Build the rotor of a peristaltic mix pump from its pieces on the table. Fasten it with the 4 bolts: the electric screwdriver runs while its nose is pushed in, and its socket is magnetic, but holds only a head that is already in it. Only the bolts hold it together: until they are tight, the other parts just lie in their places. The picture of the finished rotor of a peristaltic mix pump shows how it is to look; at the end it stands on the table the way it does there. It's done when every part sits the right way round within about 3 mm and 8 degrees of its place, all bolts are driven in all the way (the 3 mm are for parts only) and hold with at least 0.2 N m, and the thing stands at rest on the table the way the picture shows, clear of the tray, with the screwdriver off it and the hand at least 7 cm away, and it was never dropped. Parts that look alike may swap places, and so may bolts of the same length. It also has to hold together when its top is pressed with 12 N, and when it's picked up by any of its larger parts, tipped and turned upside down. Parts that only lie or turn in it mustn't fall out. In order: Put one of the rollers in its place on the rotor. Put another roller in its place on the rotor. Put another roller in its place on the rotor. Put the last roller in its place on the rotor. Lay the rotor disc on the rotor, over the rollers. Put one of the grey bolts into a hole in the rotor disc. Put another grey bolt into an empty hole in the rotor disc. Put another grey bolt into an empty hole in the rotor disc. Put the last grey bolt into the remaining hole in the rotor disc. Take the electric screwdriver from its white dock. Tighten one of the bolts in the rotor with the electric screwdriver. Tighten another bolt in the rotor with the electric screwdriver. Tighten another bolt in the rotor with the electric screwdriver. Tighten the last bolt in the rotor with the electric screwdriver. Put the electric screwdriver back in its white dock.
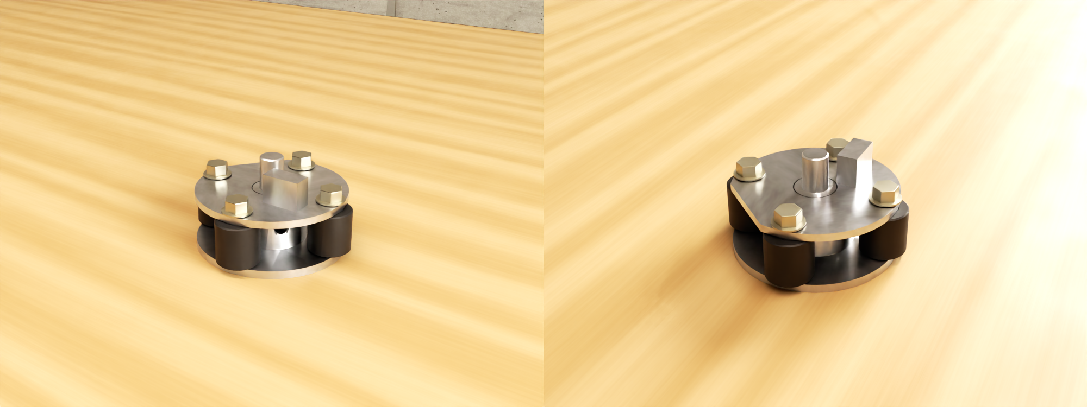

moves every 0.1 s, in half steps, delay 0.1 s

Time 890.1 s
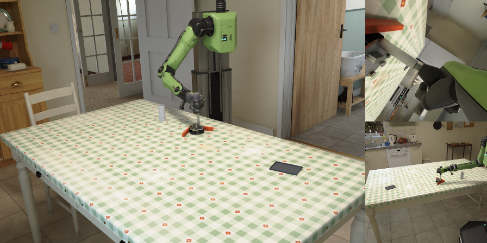C519 R507636706481508402598505481000t535563603i520537569m505536569r491532564e467611823

hold
hold
hold
Rr499509489
hold
hold
hold
hold
hold
hold
hold
hold
hold
Ri502509486
hold
hold
hold
hold
hold
hold
hold
hold
Ri501509486
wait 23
Rr500509488
hold
hold
hold
hold
hold
hold
hold
hold
hold
hold
hold
Rm501508489
Rr499509489
hold
hold
Ri502509485
Rm500508489
R503502506499498504500
R513492510
R512492508497498503500
R507496507499498501500
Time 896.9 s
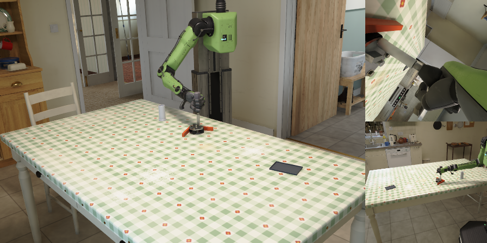C519 R508635706482507402598507482000t535563603i520536569m506535569r491532564e467611823

R507488510501498499500
R507478513501494499500
R507476513i501509486
hold
hold
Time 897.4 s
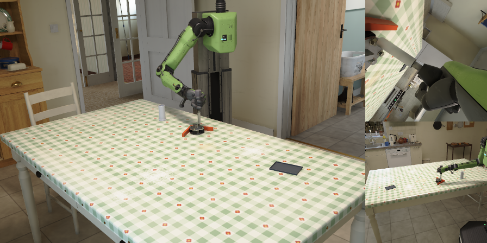C519 R510632708485505401599507485000t535563603i520536569m506535569r491532564e465609824

hold
hold
hold
hold
hold
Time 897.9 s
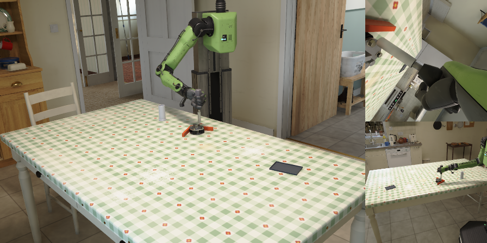C519 R510632708485506401599507486000t535563603i520536569m506535569r491532564e464609824

Rm499508489
hold
hold
hold
Ri501509487
hold
hold
Rm500508490
hold
hold
hold
hold
Rm501508490
hold
hold
Ri502510487
hold
hold
Rm500508490
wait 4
Rm499508490
hold
Ri501510488
hold
Rr500509488
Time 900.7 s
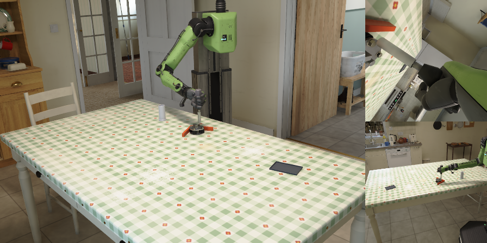C519 R510632708485506401599507486000t535563603i520537569m505535569r491532564e464609824

hold
hold
hold
hold
Rm500508489
hold
hold
hold
Ri501509487
hold
Rm501508489
Rr499508488
hold
hold
hold
hold
Rm500508490
hold
hold
hold
hold
hold
Rm499508490
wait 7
Rm500508489
hold
hold
Ri502509487m501508490
hold
hold
hold
hold
hold
hold
Ri501509487m500508490
hold
hold
Rm499508490
Rr499509489
hold
hold
hold
hold
hold
Rm500508489
hold
hold
hold
hold
hold
Rr500509488
Rm501508489
hold
hold
hold
hold
hold
Rm500508490
hold
Rr499509488
hold
hold
Rm499508490
hold
hold
hold
hold
hold
Ri501509487
hold
Rm500508489
hold
hold
hold
hold
hold
Rm501508490
hold
hold
hold
hold
hold
hold
Rm500508489
hold
hold
hold
hold
Rm499508490
hold
hold
hold
hold
hold
hold
Rm500508489
hold
hold
hold
Rr499508488
Rm501508490
hold
hold
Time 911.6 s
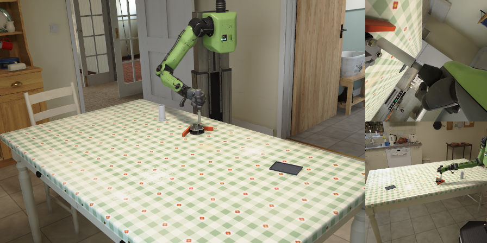C519 R510632708485506401599507486000t535563603i520537569m506535569r491532564e464609824

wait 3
R501484501501498499500
R504470501501496499500
R514458500m500508490
R525452497500502500500
R538450492500510500500
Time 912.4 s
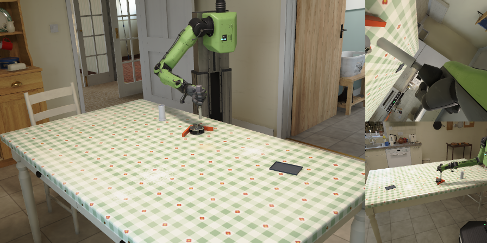C519 R512625708487506401599506487000t535563603i520537569m506535569r491532564e462607823

R549454489500518500500
R549458489503518500500
R545462490504516498500m499508490
R532470495504512498500
R521478498503506500500
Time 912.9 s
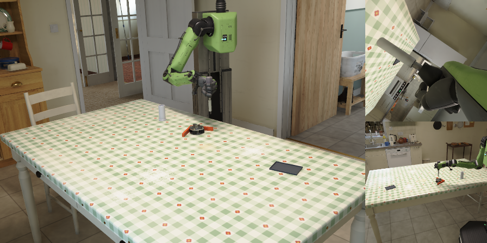C519 R523614705472507404596506473000t535563603i520537569m505535569r491532564e475616819

R510488501503502500500
hold
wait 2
Rm500508490
hold
R494500503 B495500494
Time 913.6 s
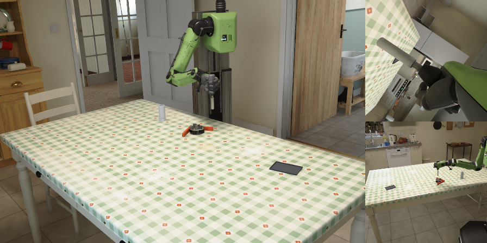C519 R525612704470508405595507471000t535563603i520537569m505535569r491532564e480619818

R482498502504500501500 B484500480
R460494504507502501500m501508490 B470501463
R441490507511504500500 B458502449
R435490510511506500500r500509489 B449503439
R448492508510506501500 B444503434
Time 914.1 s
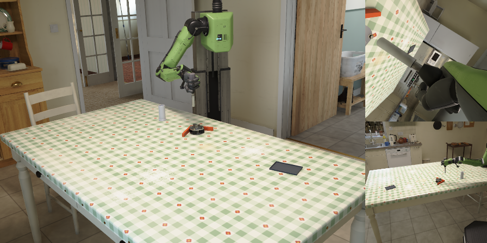C519 R492612723457513411590509457000t535563603i520537569m506535569r491532564e463613835

R466492507510506501500 B442504432
R485494505 B444503434
R500498503 B449503440
R517500497500498500500m500508490 B459502450
R532504489496494502500 B470501464
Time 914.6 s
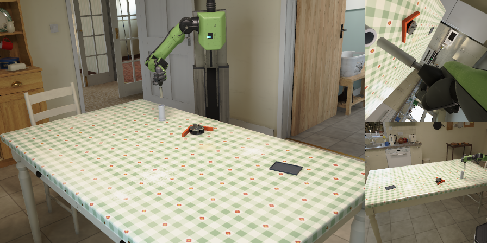C519 R446611773434516427575512435000t535563603i520537569m506535569r491532564e443605889

R548506482493492502500 B483501481
R557508477492494500500m499508490
R556506479492496500500
R542504485494496500500
R523500497497498500500i502509487
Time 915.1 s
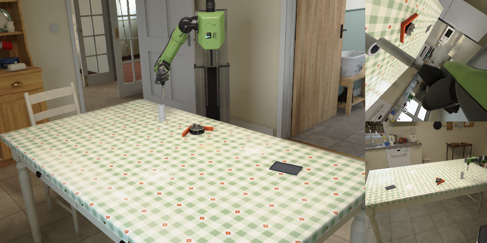C519 R454613779434508425575507434000t535563603i520537569m505535569r491532564e458618901

hold
R500500506
Rr499509489
hold
Rm500508490
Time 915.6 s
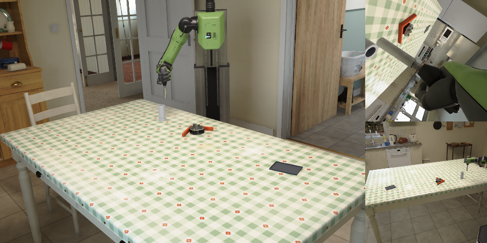C519 R454612779434508425575507434000t535563603i520537569m505535569r491532564e459618901

R502498504
R501498501
Ri501509487
hold
hold
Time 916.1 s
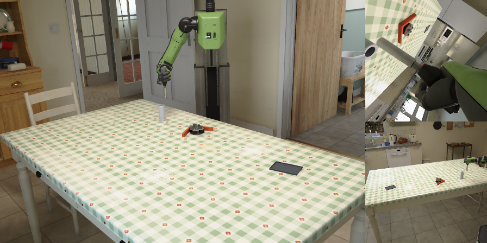C519 R454612779434508425575507434000t535563603i520537569m505535569r491532564e459619901

hold
hold
Rm501508490
hold
hold
hold
hold
Rm500508490
hold
hold
hold
hold
Rm499508490
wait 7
Rm500508490
hold
hold
hold
hold
hold
hold
Rm501508490
hold
hold
hold
hold
Rm500508490
hold
hold
hold
hold
Rm499508490
hold
hold
hold
hold
hold
R496502493501502499500
R490508482501504499500m500508490
R487512473500504500500
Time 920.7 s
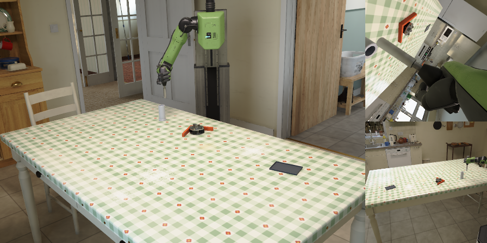C519 R454613777433508426574506433000t535563603i520537569m505535569r491532564e460619900

R485514469500504500500
R484514468501506499500i501510488
R484514468501506499500
R488512472501504499500
R491510478501504499500
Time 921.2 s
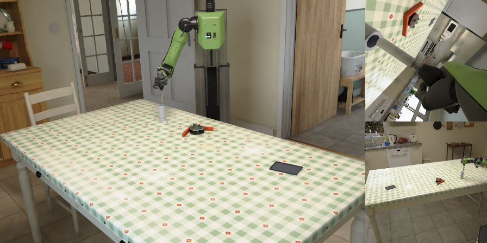C519 R449617768429508430571506430000t535563603i520537569m505535569r491532564e464621891

R495506487r499508488
Rm501508490
hold
hold
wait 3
Rm500508490
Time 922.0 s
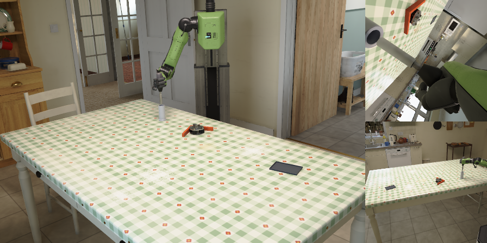C519 R448618765429508430570506429000t535563603i520537569m506535569r491532564e466621887

Rr499509489
Ri501509487
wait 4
Rm499508490
hold
R503506503
R502516504500498500500
R502522504
R503522503m500508490
R504528501i502509487
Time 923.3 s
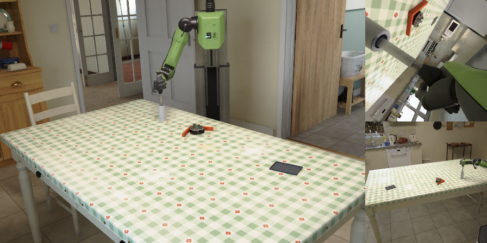C519 R448621766429508430571506429000t535563603i520537569m505535569r491532564e466621888

R503538503503498500500
R503548503
R503552503501498499500r500509489
R503544503
R503532503
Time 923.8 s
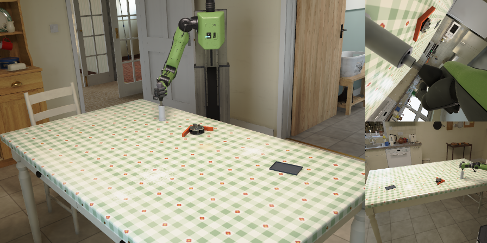C519 R448633765430508429571507430000t535563603i520537569m505535569r491532564e470623889

R503522503m501508490
R503516503
R503512503
R503510503
R501506501m500508490r499509489
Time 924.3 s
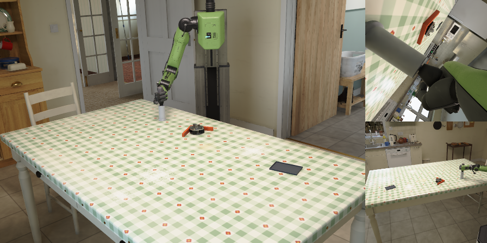C519 R448639765430508429572507430000t535563603i520537569m506535569r491532564e472624888

hold
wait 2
Ri501510488
R502500504500500500500i500505495m500502497r499503497
Rt499499502i500501501m500502499
R501498501500500500500t498486513i500500524m500501510r500501504
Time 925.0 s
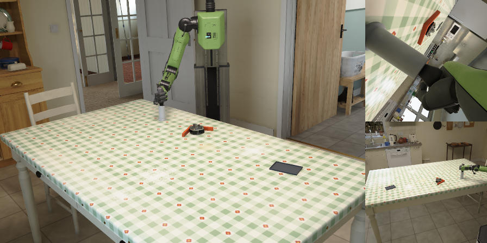C519 R448639765430508429572507431000t535563603i520537570m506535569r491532565e472624888

R501498501t492462522i502522549m499521541r499507529
Rt486443519i504560551m499548552r497536552
Rt487448509i502562529m499565539r496568547
Rt488464499i499539504r498565523
Rt492480496i498515497m500519501
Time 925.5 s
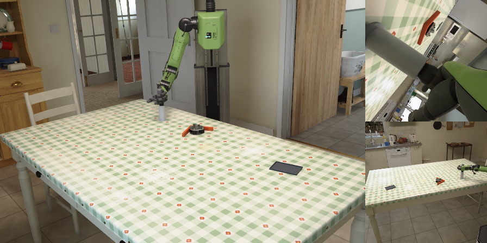C519 R448639766430507429572507431062t523507627i523588628m505580625r488567620e472624888

Ri499508498m500510499r501513498
Ri500505498r500504499
hold
hold
R504500504
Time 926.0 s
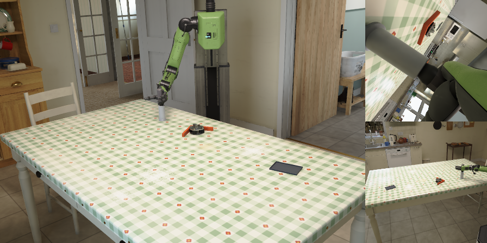C519 R448639766430508429572507431096t515488623i521605624m504606626r487606622e472624888

R512500514500498500500
R520498522500496500500
R525498526500496500500
R529492530500496500500
R535484536500494500500
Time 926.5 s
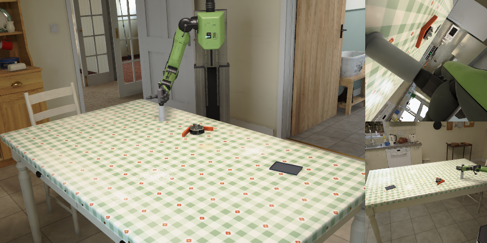C519 R452639770432508427573507432096t515488623i521606624m504607626r487606622e473625894

R541476541499494499500
R546468547499494499500
R548464551500494500500
R545466548500494500500
R542470543500494500500
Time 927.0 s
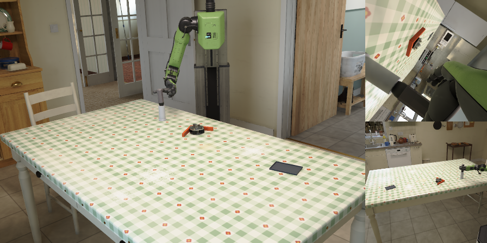C519 R463632781436508424577506436096t515488623i521606624m504607626r487606622e474625905

R533476532
R520484519
R509494508
R503500503499500499500
R500500500
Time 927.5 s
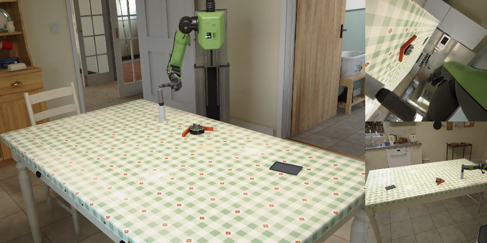C519 R470627789438508422579507439096t515488623i521606624m504607626r487606622e477625913

R500500500500500500500
hold
hold
hold
hold
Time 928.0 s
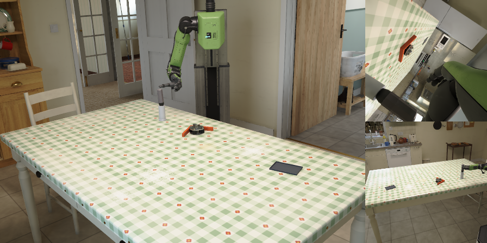C519 R470627789438508422579506439096t515488623i521606624m504607626r487606622e477625913

hold
hold
hold
hold
hold
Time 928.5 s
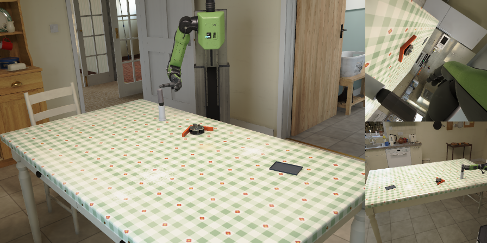C519 R470627789438508422579506439096t515488623i521606624m504607626r487606622e477625913

done
